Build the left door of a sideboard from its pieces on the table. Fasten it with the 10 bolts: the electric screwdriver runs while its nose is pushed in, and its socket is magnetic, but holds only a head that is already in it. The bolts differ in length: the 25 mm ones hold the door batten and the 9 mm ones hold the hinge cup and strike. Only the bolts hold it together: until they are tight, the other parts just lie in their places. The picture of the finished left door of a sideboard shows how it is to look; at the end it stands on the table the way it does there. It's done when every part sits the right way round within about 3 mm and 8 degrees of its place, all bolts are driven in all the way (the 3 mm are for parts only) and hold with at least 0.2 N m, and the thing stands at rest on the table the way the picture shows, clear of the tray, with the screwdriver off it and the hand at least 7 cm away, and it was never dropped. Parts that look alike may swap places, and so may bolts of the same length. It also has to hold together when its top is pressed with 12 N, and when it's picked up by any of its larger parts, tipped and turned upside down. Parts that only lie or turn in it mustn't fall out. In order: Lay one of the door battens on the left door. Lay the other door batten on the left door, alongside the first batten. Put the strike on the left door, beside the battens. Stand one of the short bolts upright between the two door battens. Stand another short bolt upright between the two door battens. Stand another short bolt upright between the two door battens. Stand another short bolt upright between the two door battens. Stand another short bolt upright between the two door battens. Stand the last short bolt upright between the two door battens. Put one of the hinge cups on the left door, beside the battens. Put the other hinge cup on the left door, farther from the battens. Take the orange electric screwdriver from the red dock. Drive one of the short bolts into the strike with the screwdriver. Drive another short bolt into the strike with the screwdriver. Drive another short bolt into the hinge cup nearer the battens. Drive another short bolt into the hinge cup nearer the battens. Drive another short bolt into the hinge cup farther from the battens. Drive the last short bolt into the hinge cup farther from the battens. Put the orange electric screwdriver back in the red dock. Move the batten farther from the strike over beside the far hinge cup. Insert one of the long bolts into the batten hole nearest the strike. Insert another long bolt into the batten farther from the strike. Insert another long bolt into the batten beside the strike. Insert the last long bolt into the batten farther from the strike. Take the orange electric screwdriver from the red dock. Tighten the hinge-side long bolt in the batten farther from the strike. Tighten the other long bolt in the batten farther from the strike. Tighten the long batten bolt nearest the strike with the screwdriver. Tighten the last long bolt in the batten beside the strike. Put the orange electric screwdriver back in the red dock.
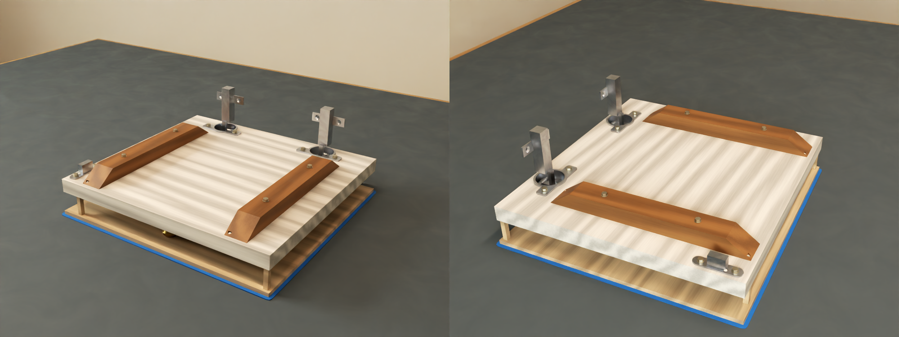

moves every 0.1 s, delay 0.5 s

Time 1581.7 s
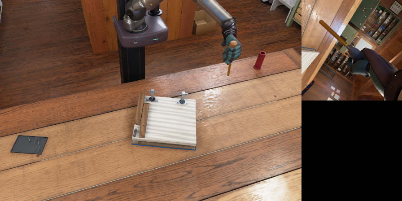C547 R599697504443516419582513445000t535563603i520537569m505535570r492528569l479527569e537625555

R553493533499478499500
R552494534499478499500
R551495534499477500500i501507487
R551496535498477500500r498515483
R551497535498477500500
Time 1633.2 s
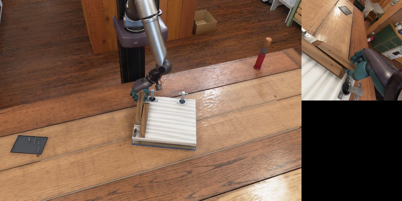C547 R491751488500600500400500498021t516531623i521566625m504567625r488566622l472565609e491623526

hold
hold
hold
hold
Rt500516495
hold
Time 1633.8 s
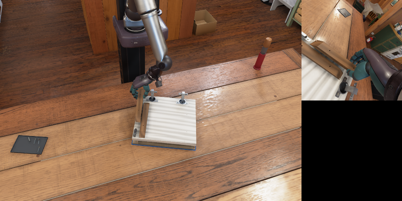C547 R491748488500600500400500498021t515530623i521566625m504567625r488566622l472565609e490621528

Rm501495498
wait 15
Rm500495498
hold
hold
hold
hold
hold
hold
hold
hold
hold
hold
Rr500499500
hold
hold
Rr500498499
hold
hold
Rr500499500
hold
R500498501
R500492501
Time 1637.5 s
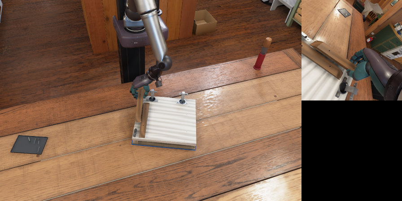C547 R491748488500600500400500498021t515530623i521566625m504566624r488566622l472565609e490621528

R500484501
R505474499
R514467496
R526468491
R536474487499501500500
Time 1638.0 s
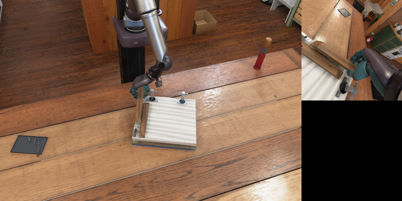C547 R491747488500600500400500498021t515530623i521566625m504567624r487566622l472565609e490621528

R543483483
R547490481
R548494481
R549496481499500500500
R548497481
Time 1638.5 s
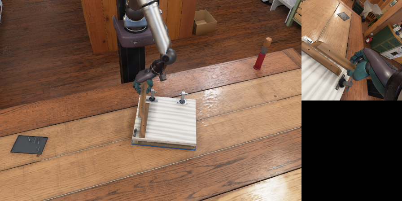C547 R498735485500600499400500498021t515530623i521566625m504567624r487566622l472565609e490616533

R547499481499501500500
R547502482499501500500
R548505482
R547510482
R546515483499500500500
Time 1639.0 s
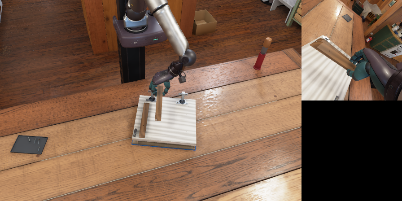C547 R519732477500600498400500499021t515530623i521566625m504567624r487566622l472565609e500623528

R540522484
R533527487498500500500
R521529491
R511527496
R503522499
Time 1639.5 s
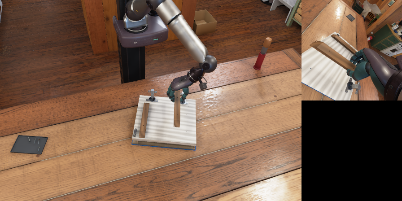C547 R540735469499600498400499500021t515530623i521566625m504567624r487566622l472565609e512637522

R500518500
R499516500t500516495
R499514499
R499510500
R499505500
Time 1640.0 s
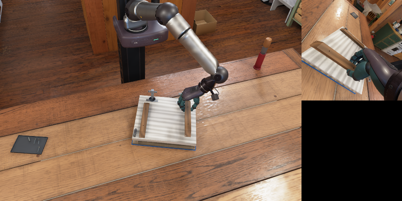C547 R550747465499600497400499500021t515530623i521566625m504567624r487566622l472565609e521650518

hold
hold
hold
hold
hold
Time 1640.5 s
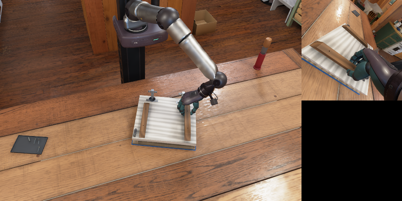C547 R550753465499600496400499500021t515530623i521566625m504567624r487566622l472565609e521654517

hold
hold
hold
hold
Rr501498500
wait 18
Rt501516495
hold
hold
hold
Rr500498499
hold
hold
hold
Rr500499500
hold
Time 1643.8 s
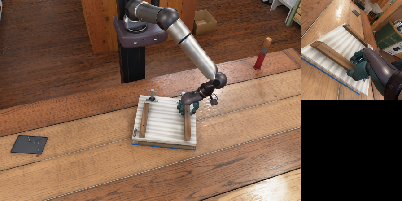C547 R550753465499600496400499500021t515530623i521566625m504566624r488566622l472565609e521654517

hold
hold
hold
Rr500498499
hold
hold
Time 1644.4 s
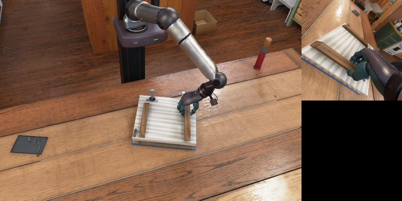C547 R550753465499600496400499500021t516530623i521566625m504566624r488566622l472565609e521654517

Rr500499500
hold
hold
hold
hold
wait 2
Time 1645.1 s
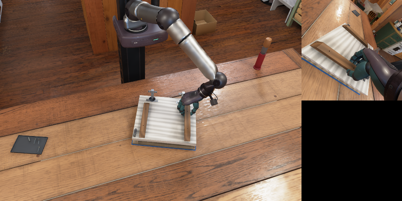C547 R550753465499600496400499500021t516530623i521566625m504566624r488566622l472565609e521654517

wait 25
Rm500494498
R499500501500501500500
R499501501
R499502501499501499500t500516495
R499503501e503501502
R498503501498501499500
R499504501
hold
R499501500500500500500
hold
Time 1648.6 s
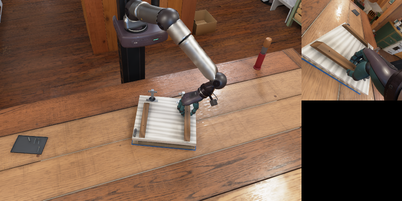C547 R550754465500600496400500501021t515530623i521566625m504566624r488566622l472565609e522654517

hold
hold
hold
hold
hold
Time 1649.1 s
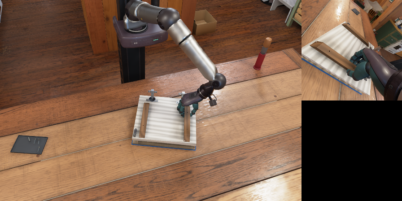C547 R550755465500600495400500502021t515530623i521566625m504566624r488566622l472565609e522655518

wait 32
Rt501516495i500490497
hold
hold
hold
hold
hold
hold
hold
hold
hold
hold
hold
hold
hold
hold
hold
hold
hold
hold
hold
hold
hold
hold
hold
hold
hold
hold
Rt501513496i500491498m500495498
Rt500506499i500496499m500498499r500499500
Rt500499500i500501500m500501500r500501500l500501500
Rt500497500i500503500m500503500r500503500l500503500
Rt500496500i500505500m500505500r500505500l500505500
Rt500489500i500509500m500509500r500510500l500512500
Rm500507501l500511500
Rt500493501i500504501
hold
Rl501501500
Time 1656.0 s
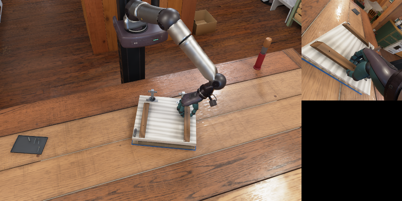C547 R550755465500600495400500502027t515527624i521569625m504569624r488569622l472568609e522655518

hold
Ri500500499
hold
R498495501
R498488501
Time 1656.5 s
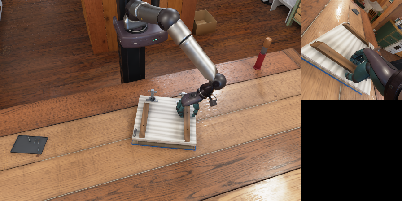C547 R550755465500600495400500502043t515518625i521576625m504576625r488577622l473579609e522655518

R498477501
R499467502
R499465502
R500469501
R499480501
R500489500
hold
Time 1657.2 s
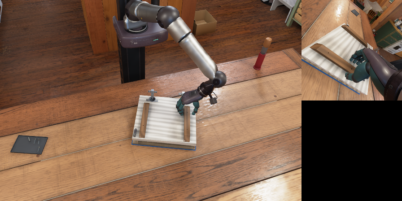C547 R550749465500600495400500502044t515518625i521576625m504576625r488577622l473579609e521650519

hold
R499499501
hold
hold
hold
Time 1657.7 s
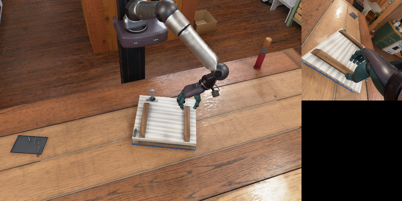C547 R550740465500600495400500502044t515518625i521576625m504576625r488577622l473579609e519646520

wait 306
Rt500499500i500501501
Rt500494501i499507502m500492497r500496499l500499500
Rt500484501i497517501m501475482r500481490l502488498
Rt500476499i495523499m502471466r501468471l504471487
Rt500476498i495522497m502477456r502468456l506462466
Rm502490471r502483456l504474455
Rm501499486
Rm500500494l500499486
Rl501500498
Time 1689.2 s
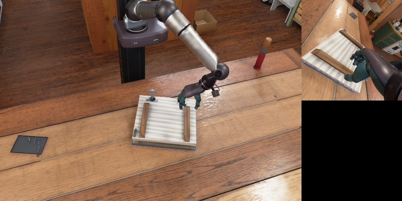C547 R550740465500600495400500502054t515503626i518593627m505553607r488557610l475565606e520646520

Rl501500498
Rt501499500
hold
Rt499500500l500500498
Rt499500500l500500499
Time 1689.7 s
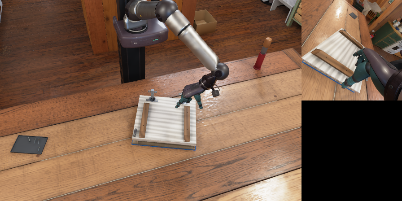C547 R550740465500600495400500502072t515488623i515606624m506544575r490540567l479539563e520646520

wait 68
B500495500
B500486500
B500476500
B500467500
B499458499
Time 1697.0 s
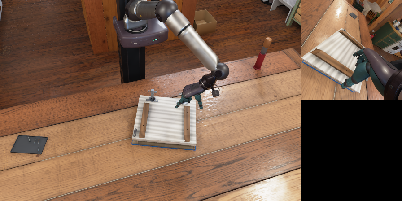C547 R550740465500600495400500502072t515487623i515606624m506544574r490540566l479539560e520646520

B499451499
B499445500
B500439500
B500435499
B500432499
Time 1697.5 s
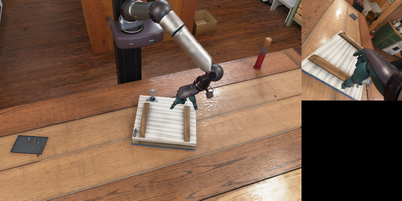C547 R537741461500600495400500502072t515487623i515606624m506544574r490540566l479539560e506646516

B499430500
B499430500
B499431499
B500433499
B500436500
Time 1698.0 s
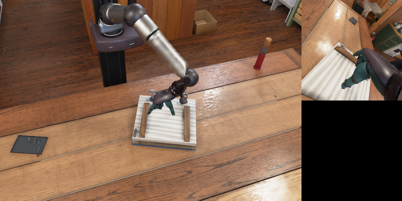C547 R509740452500600495400500502072t515487623i515606624m506544574r490540566l479539560e475646506

B499441500
B499446499
B500453499
B500461500
B500470500
